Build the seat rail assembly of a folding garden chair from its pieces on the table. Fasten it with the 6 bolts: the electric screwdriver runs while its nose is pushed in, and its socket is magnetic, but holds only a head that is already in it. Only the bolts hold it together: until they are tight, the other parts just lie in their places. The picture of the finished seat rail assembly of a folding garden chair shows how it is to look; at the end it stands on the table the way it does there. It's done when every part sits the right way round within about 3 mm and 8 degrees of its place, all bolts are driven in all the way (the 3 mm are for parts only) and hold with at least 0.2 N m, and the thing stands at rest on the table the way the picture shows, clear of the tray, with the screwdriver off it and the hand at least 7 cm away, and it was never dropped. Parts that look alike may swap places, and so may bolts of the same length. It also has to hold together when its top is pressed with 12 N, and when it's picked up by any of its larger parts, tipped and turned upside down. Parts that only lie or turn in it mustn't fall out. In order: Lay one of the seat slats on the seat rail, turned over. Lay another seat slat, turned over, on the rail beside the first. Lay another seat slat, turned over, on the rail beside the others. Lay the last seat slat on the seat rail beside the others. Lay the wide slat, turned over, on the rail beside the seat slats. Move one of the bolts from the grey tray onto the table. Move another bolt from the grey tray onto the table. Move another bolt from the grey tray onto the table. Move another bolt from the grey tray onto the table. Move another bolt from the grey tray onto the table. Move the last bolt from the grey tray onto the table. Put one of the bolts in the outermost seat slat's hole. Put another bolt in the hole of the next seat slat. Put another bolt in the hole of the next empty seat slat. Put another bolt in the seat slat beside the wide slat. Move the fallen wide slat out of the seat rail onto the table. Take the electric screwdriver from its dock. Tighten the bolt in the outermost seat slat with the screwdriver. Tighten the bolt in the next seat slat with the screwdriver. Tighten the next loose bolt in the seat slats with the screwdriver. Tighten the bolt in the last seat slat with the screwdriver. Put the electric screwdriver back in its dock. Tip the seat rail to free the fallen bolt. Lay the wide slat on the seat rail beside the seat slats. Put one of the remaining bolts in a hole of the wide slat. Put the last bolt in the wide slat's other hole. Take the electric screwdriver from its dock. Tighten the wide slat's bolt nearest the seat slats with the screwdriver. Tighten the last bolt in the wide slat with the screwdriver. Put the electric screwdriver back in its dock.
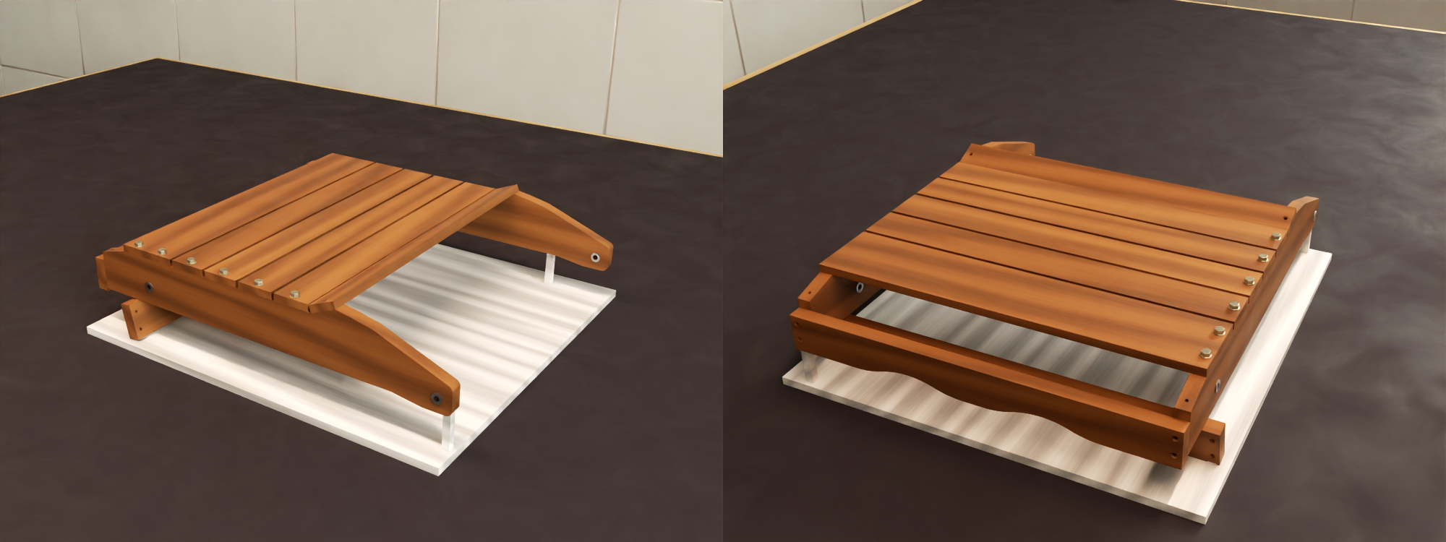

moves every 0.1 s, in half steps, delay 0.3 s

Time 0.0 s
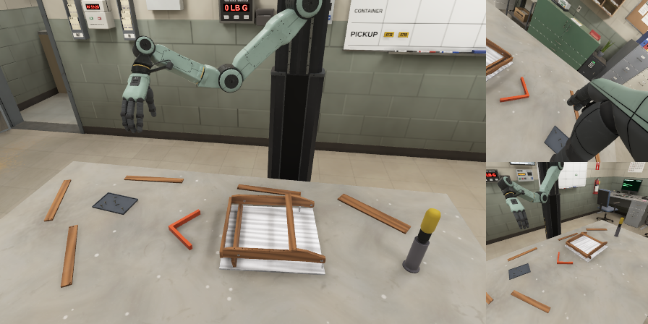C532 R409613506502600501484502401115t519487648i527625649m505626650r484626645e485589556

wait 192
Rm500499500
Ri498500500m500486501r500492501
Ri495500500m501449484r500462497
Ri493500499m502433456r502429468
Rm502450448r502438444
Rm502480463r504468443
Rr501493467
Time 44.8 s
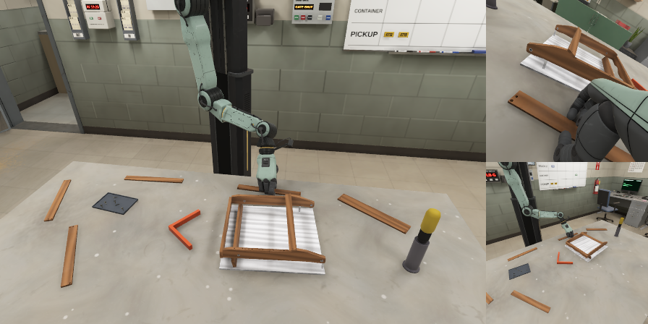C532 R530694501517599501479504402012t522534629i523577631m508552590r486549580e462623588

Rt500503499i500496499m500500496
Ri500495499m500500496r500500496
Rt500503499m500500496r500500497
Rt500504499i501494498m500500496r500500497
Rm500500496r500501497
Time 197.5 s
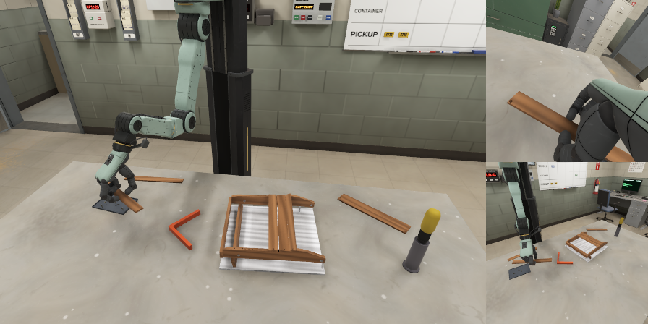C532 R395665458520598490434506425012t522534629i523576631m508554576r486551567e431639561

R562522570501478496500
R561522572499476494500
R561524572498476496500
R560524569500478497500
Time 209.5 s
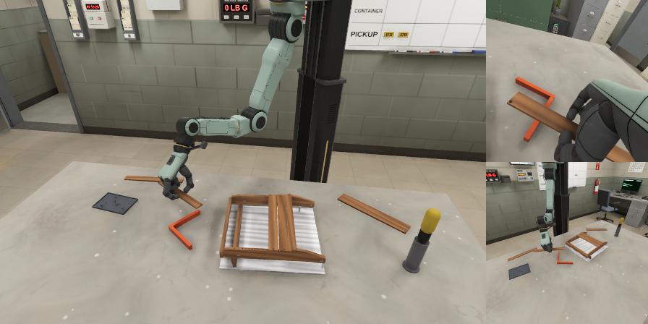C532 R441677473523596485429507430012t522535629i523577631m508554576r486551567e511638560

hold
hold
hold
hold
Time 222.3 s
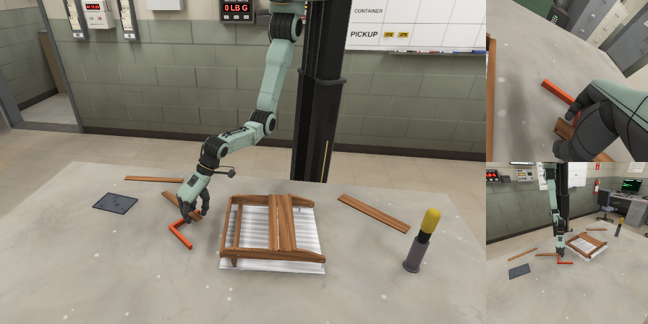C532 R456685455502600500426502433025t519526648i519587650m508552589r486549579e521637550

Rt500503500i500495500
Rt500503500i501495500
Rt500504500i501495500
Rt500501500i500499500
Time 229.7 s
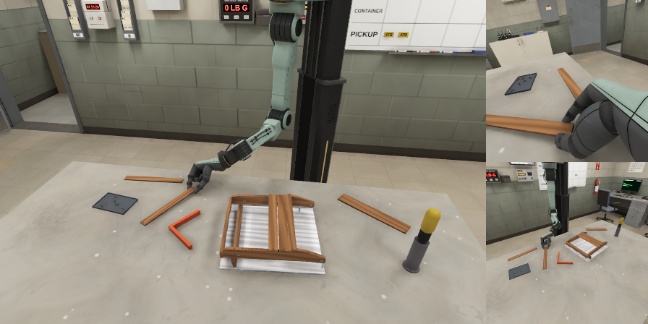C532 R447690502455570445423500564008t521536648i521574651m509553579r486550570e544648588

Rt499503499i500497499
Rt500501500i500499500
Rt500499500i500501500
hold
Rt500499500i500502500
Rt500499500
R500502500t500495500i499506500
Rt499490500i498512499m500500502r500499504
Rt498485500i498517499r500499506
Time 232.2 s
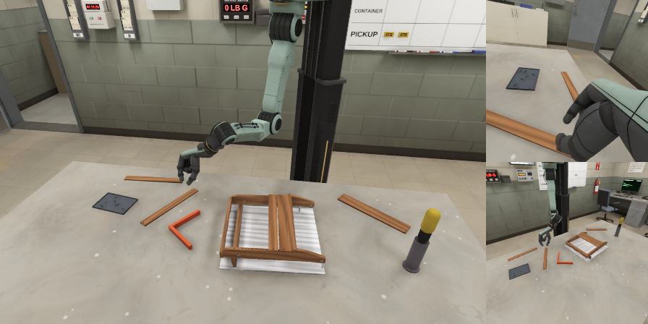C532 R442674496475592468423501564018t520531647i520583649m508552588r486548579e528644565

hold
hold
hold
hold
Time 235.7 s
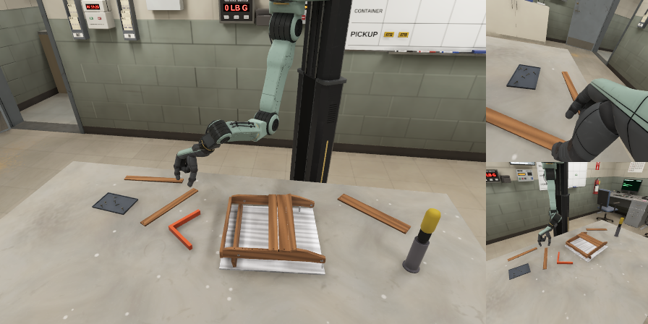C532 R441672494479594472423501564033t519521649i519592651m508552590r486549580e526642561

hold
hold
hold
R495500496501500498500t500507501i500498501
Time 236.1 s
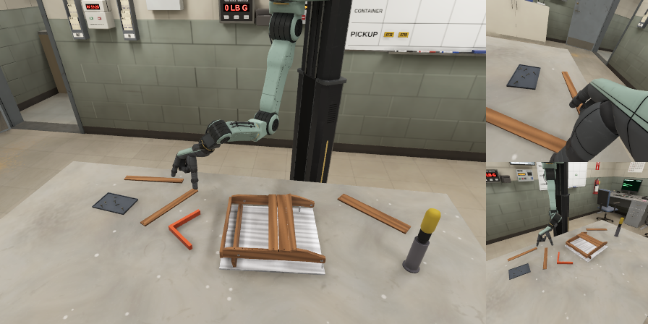C532 R441672494479594472423501564081t520489648i520624649m508552590r486549580e526642561

R486504486504500495500t500510501i500494501
R474508469506500492500t500512501i500491502
R461512453509500489500t500511500i500491501
R453514444511500486500t500511500i500490500
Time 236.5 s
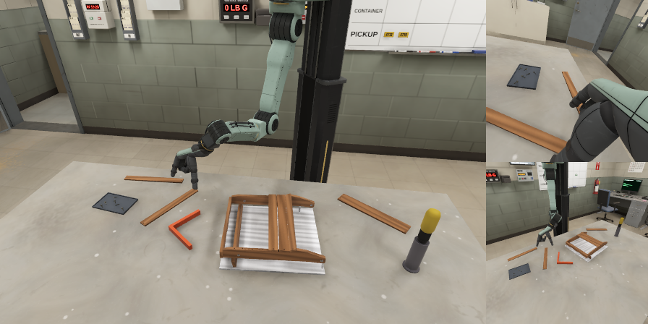C532 R440673493479594473423502564077t520491648i520623649m508552590r486549580e525642560

R454514445511500486500t500510499i500490499
R458512451509498489500t500509495i500490499
R466508460507498491500t501510488i500491495
R476506473505500494500t502510483i500490489
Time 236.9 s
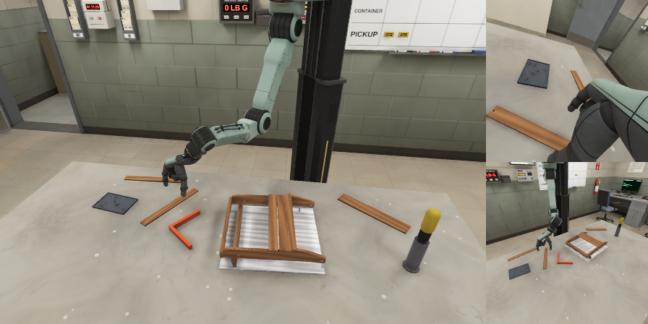C532 R431676483488597480423504564056t520506649i520610650m508552590r486549580e515634548

R488502486t501505489i501491485
R497500495500500500500t501505492i502491486
R500498500t500504496i501496492
Rt500502498i500501501
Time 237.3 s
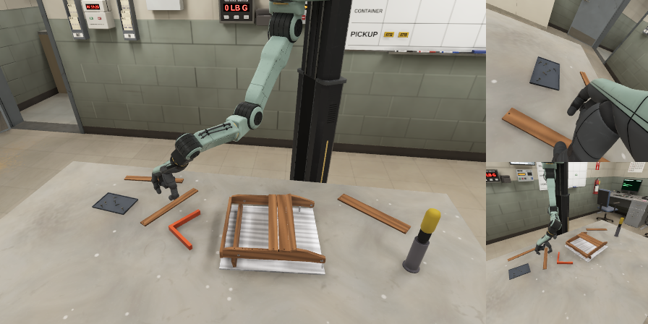C532 R425678476495599485423505564034t521520634i520595641m508552590r486549580e505623536

Rt500505498i500497502m500500498r500500498
Rt501512497i502488497m500499496r500500496
Rt502518494i503481492
Rt502515495i503485491m500500496r500500496
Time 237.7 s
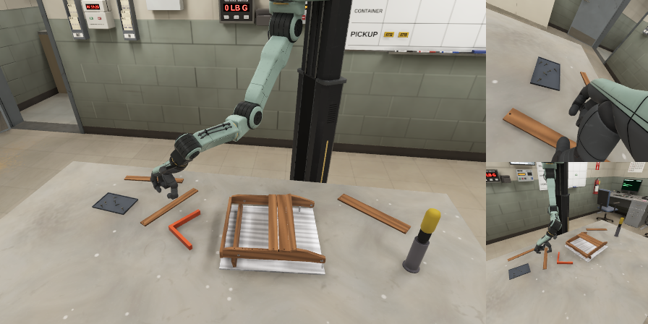C532 R425678476495599485423505564028t522524629i521591633m508552590r486549580e505622535

Rt500490503i499510502m500501503r500500503
Rt499484505m500500503
Ri498513504m500500503
Rm500501502
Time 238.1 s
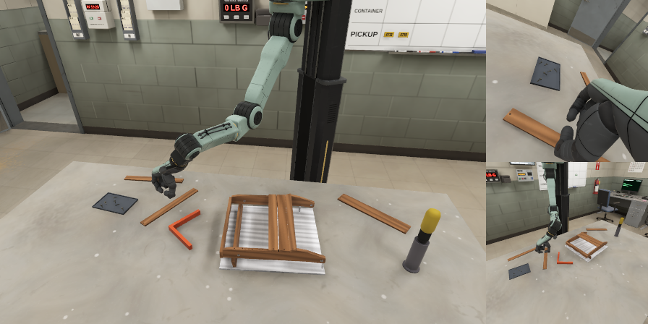C532 R425678476495599485423505564001t523541624i525572625m508552585r486549575e505622535

R500506500
R498518499500498500500
R500534497
R501550496499498502500
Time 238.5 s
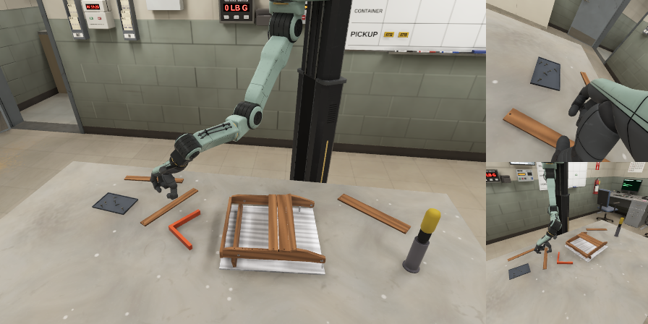C532 R425678475495599485423505564026t522525629i522588630m508552589r486549579e505622535

R502556494499496502500
R502548497
R501532498
R500522500
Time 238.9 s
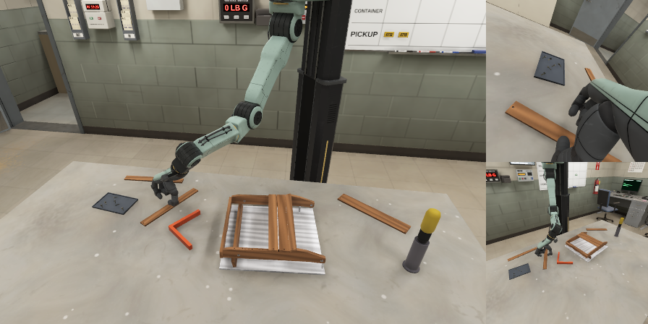C532 R425687475494599485422505562027t522525629i522588630m508553590r486549579e505622535

R500514500
hold
hold
hold
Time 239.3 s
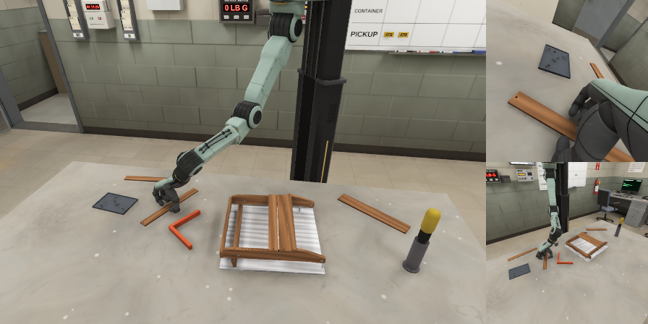C532 R425694474494599485422505562027t522525629i522588630m508553590r486549579e505621534

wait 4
R500502500
Rt500502500i500499501
R500502500t500505500i500496501
hold
R500504500500500500500t500504500i501495500
Ri501495500
Rt500502500i501495500
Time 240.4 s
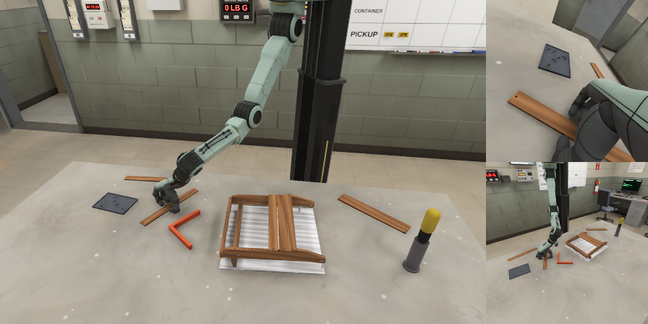C532 R425694474494599485422505562024t522527629i522587630m508553590r486549579e504621534

Ri500495500
Rt500502499i500495500
Rt500503499i500495500
Rt500504500i501495501
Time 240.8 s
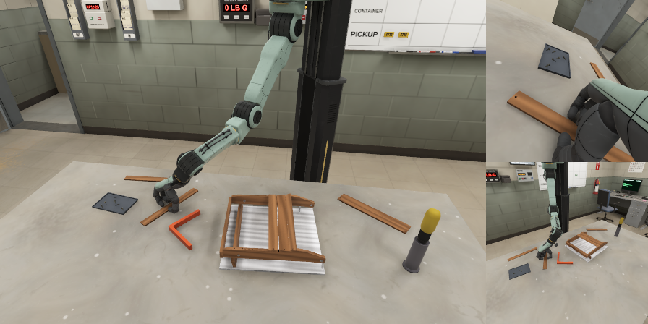C532 R425694474494599485422505562017t522531629i523581630m508553590r486549579e504621534

Rt500499500i500500501
Rt500501499i500498499m500500499
Rt500502499i500497498m500499496r500500497
Rt500503499
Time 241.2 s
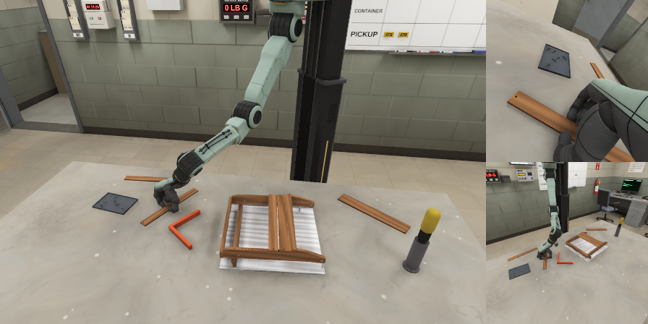C532 R425694474494599485422505562012t522533629i523576631m508553590r486549579e504621534

Rt500504499i501496499m500500496r500500496
Ri501495498m500500496r500500497
Rt500504499i501494498m500500496r500500497
Rt500505498i501493497m500500496r500501497
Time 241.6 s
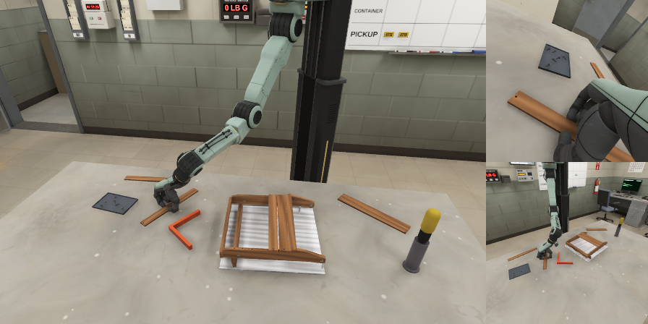C532 R425694474494599485422505562012t522534629i523577630m508552587r486549577e505621534

R500494500m500500496r500501497
R500480500m500500496r500501497
R498472499m500500497r500501497
R499472502m500501498r500501497
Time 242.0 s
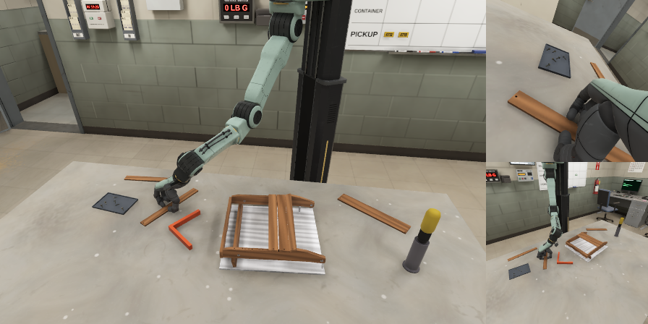C532 R425694474494599485422505562011t522534629i524577631m508552582r486549574e505621534

R499480502m500501498
Rm500501498r500501498
hold
hold
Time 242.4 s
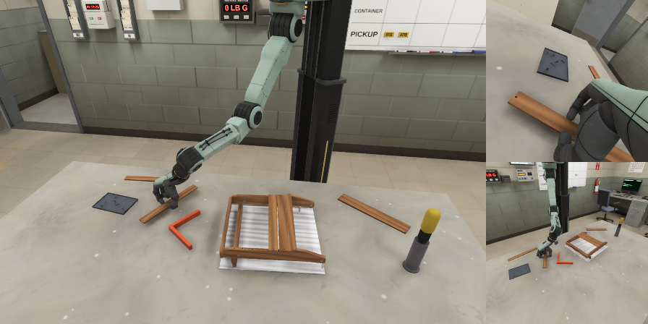C532 R425689474494599485421505562012t522534629i523577631m508553577r486551569e505622535

R500498500
hold
hold
hold
hold
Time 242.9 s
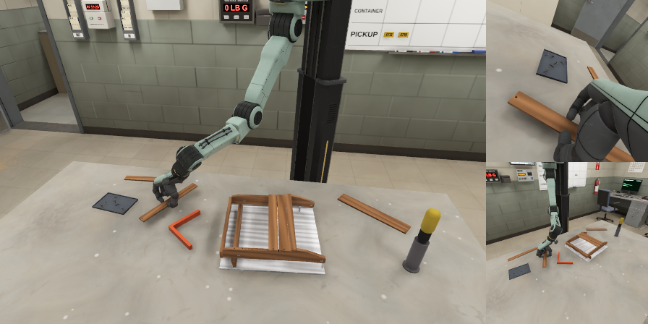C532 R425688474494599485422505562012t522534629i523577631m508554575r486552567e505622535

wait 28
R504492498
R512478494500498500500
R524458489500496500500
R535438485500492500500
R546428481500490497500
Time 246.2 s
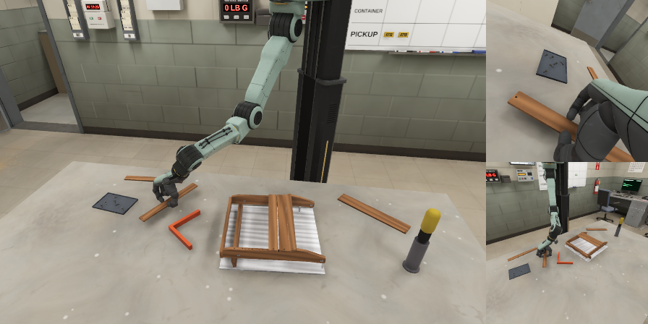C532 R425688474494599485422505562012t522534629i523577631m508554575r486552567e505622535

R555428473500490497500
R565440467500488497500
R574454465501486496500
R583468464501484496500
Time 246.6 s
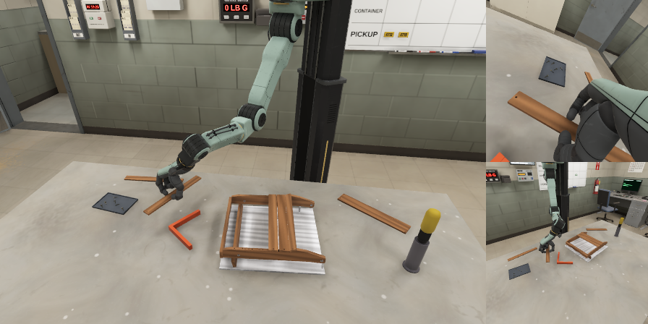C532 R433675471495599484418506557012t522534629i523576631m508554575r486552567e510625536

R587482462500484497500
R588494458498484496500
R589500456499484494500
R588500458501482496500i501494498
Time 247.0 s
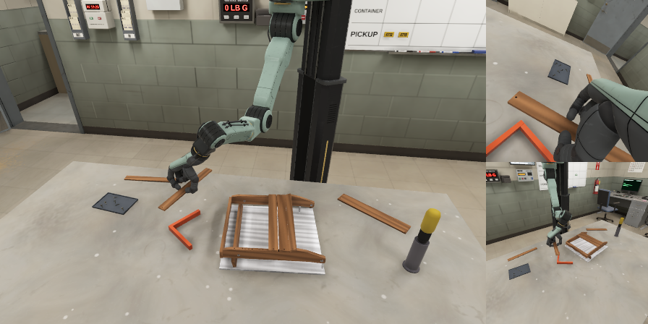C532 R449664463499599483413507549012t522534629i523576631m508554575r486552567e517627534

R588500458500482497500
R587500459498484496500
R588498460498484496500
R587498459498484496500
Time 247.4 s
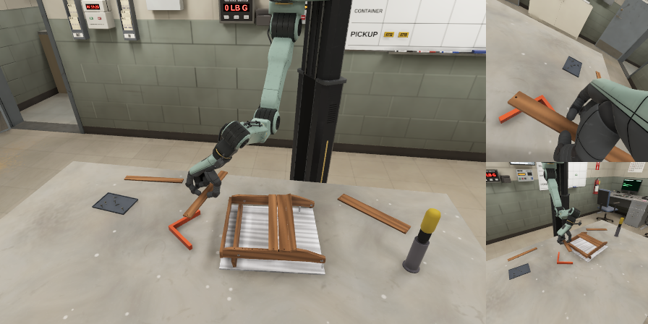C532 R469663454503598483408509537012t522534629i523576631m508554575r486552567e525628532

R587500459498484496500
R587506459498482496500
R584512459498482496500
R576514463500486497500
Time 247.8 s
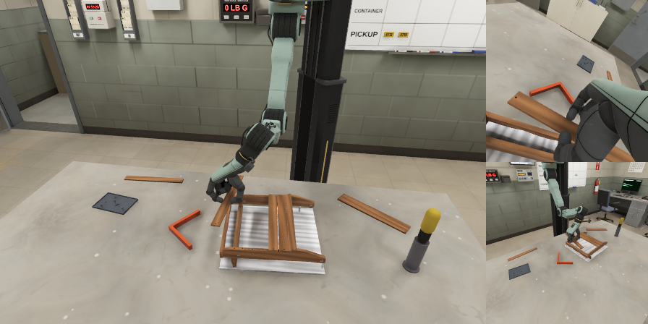C532 R486663446507598483404511527012t522534629i523577631m508554575r486552567e533628530

R567514467500488497500
R550512476498490496500
R531506487498492496500
R516502493498496499500
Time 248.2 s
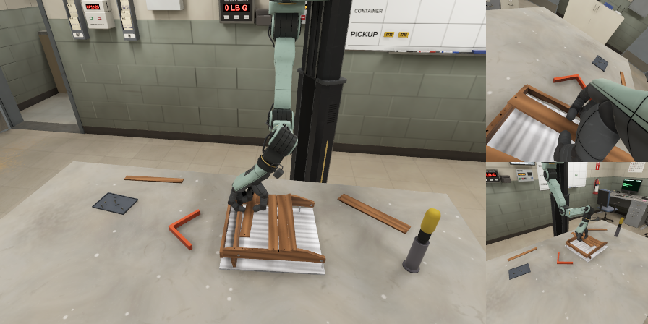C532 R505665437511598483402513514012t522534629i523577631m508554575r486552567e540626527

hold
hold
R499500502
hold
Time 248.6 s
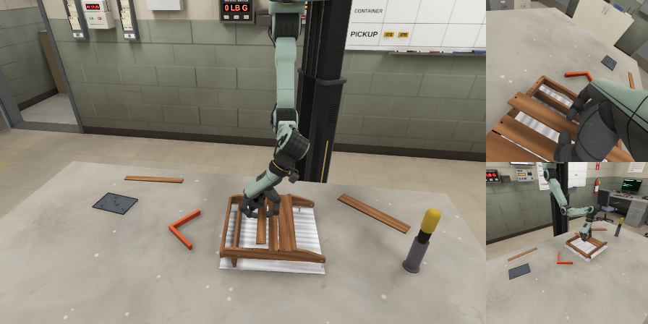C532 R515667432514598483401515507012t522534629i523577631m508554575r486552567e543626526

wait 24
Ri501493497
hold
hold
hold
hold
hold
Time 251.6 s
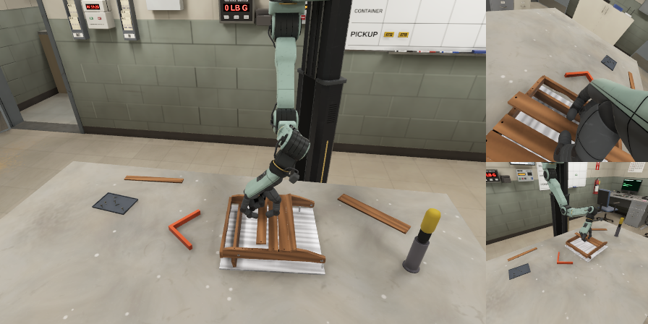C532 R515667432514598483401515507012t522534629i523577631m508554575r486552567e543626526

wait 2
R502506501
R502518501
R502528504497498500500
R502528504496498502500
R500524503
R500516500
R500508500
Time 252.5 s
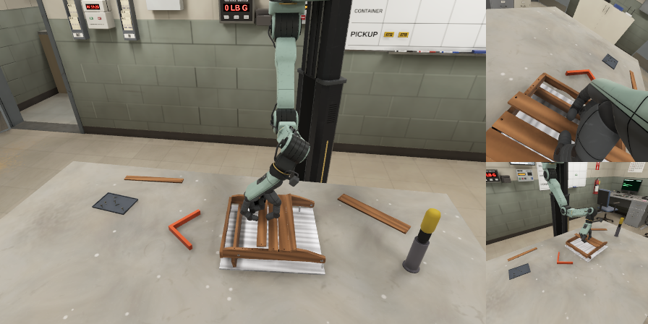C532 R515671432514598483401515507012t522534629i523576631m508554575r486552567e543627527

hold
hold
R500500500
hold
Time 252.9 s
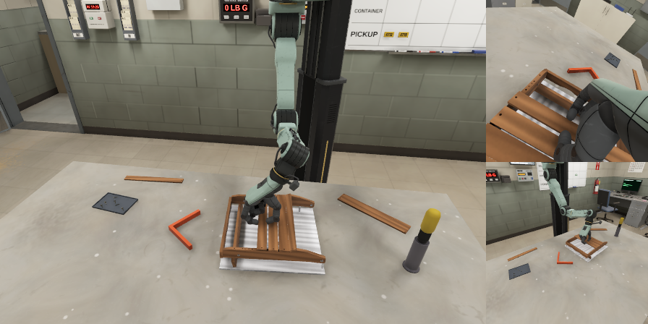C532 R515675433513597482401514506012t522534629i523576631m508554575r486552567e543628529

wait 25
Ri501494497
Rt500502499i500497499
Rt500499500i500500501
Ri500501500
Rt500499500
Rt500499500i500502500
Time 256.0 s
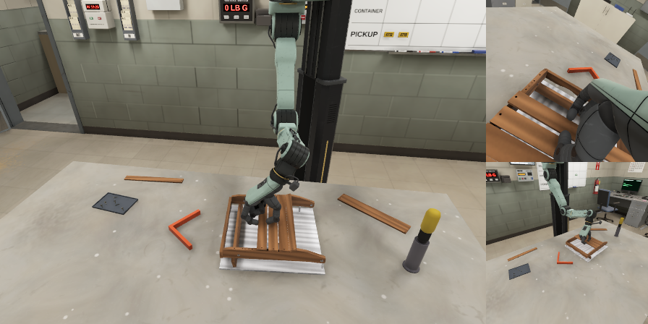C532 R516675433513597482401514506012t522534629i523577631m508554575r486552567e543628529

Rt500498500i500502500
Rt500497500i499503500
hold
Ri500501500
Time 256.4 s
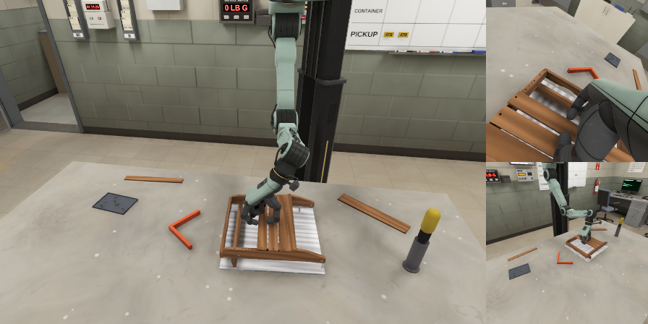C532 R515675433513597482401514506014t522533629i523578631m508554575r486552567e543628529

hold
R499498502502500497500
R500496503507498495500
R500494503513498490500t500501500i500501500m500499504r500499504
R499494504518496487500m500499507r500499506
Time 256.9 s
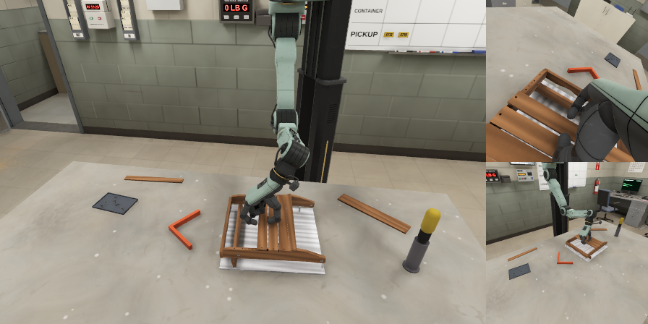C532 R515675433513597482401514506018t522530629i523581631m508554575r486552567e543628529

R499494504517496488500m500501508r500499506
R500496503512498492500t500501500m500500507r500499506
R502496501m500500506r500499506
R504500501501500498500m500499505r500498505
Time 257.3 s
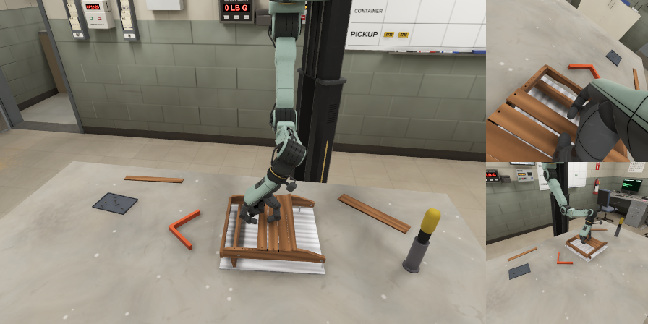C532 R516674434519598489402520506018t522530629i523581631m508553578r486551569e541624525

R507502501
hold
R503500500
hold
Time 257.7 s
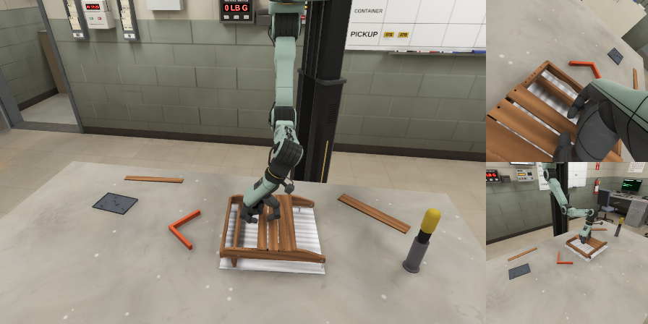C532 R516673434524597496403524506017t522531629i523581631m508553587r486549578e540622522

hold
R500500500
R497500500
R494500501
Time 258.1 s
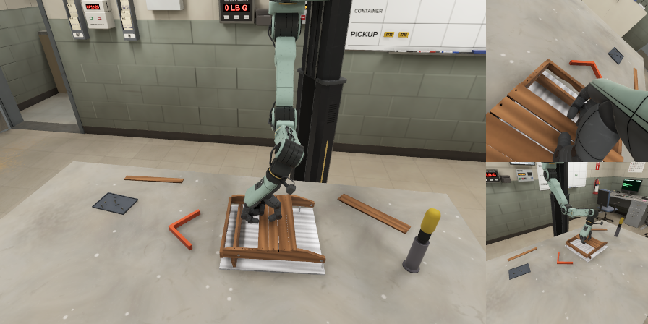C532 R517673434524597496403524506017t522531629i523582631m508552589r486548579e541622522

R494500501
hold
hold
hold
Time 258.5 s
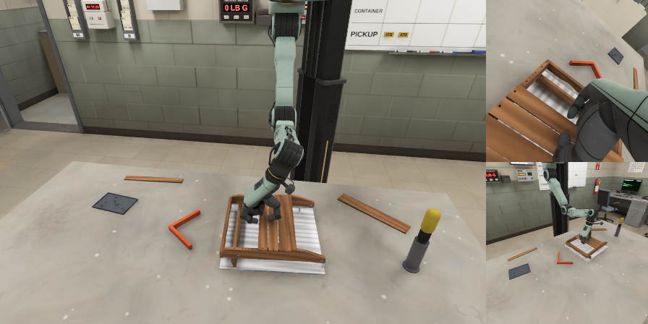C532 R517674434524597496403524506017t522531629i523582631m508552589r486548579e540622522

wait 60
R500498500
R500486500
R499470502i500500499
R483460515500492500500t500496500i499504499
R460456534499484502500t500493500i499507500
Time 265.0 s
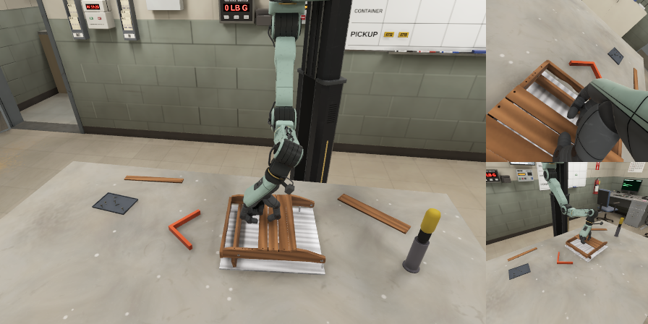C532 R516673434524597496403524506017t522531629i523581631m508552589r486548579e540622522

R439466551497476500500
R424480560496472499500i500503500
R418490565494470501500
R419496566496468502500
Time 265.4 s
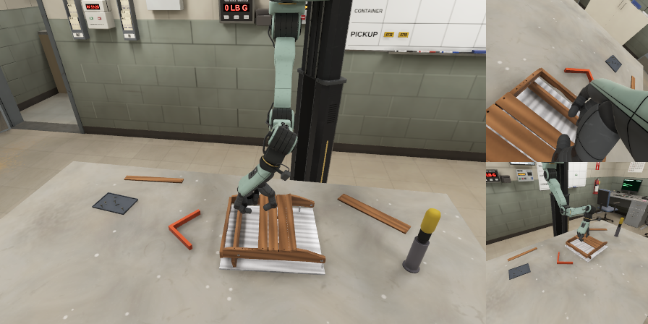C532 R511664439524597497403524498024t522526629i522587631m508552589r486548579e538624525

R419500566496468502500
R419500566496470502500
R419500566496470502500
R418502565496470502500
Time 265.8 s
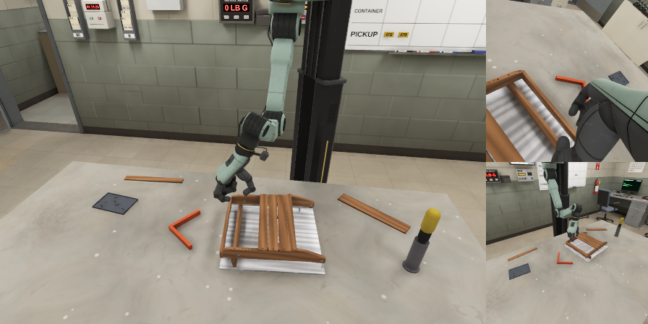C532 R495662452524597499406523477027t522525629i522588630m508552589r486548579e531633539

R418502565496470502500
R419500566493470502500
R421500567493470502500
R421500567496470502500
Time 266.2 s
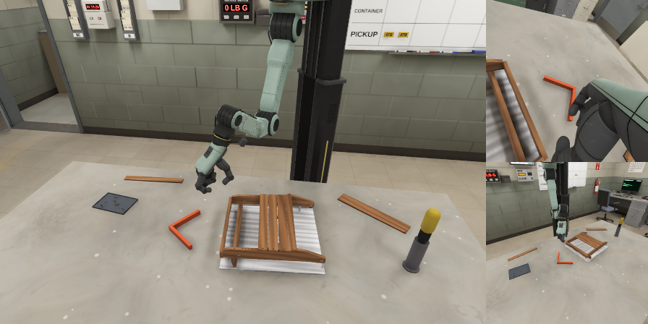C532 R476662466523597501414521454027t522525629i522588630m508552589r486548579e525638551

R420500564496470502500
R419500563496470502500
R418500565496470502500
R419500566494470501500
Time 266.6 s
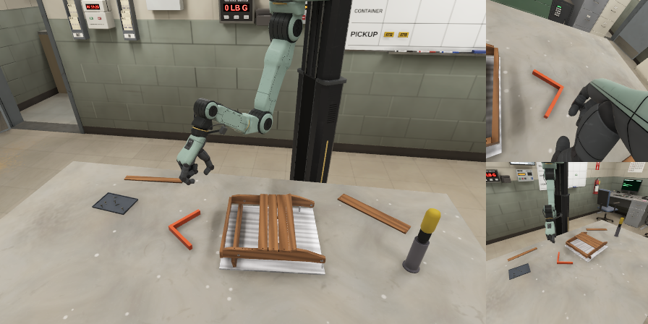C532 R456662483522598502429517432027t522525629i522588630m508552589r486548579e518640560

R421504567494470501500
R419506566495470503500
R420512564495470503500
R422518566496470502500
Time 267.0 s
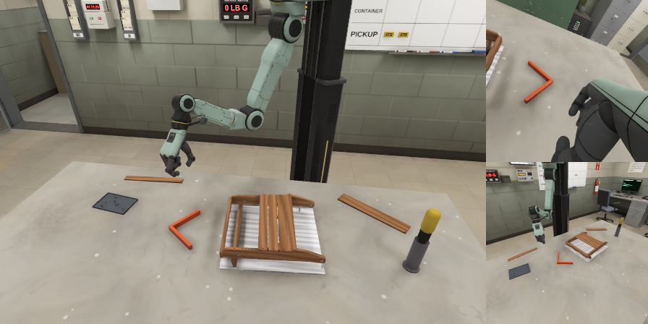C532 R438663498521598503447514416027t522525629i522588630m508552589r486548579e508638565

R424528562496470502500
R427536559496472502500
R433542554496476502500
R444542545498480503500
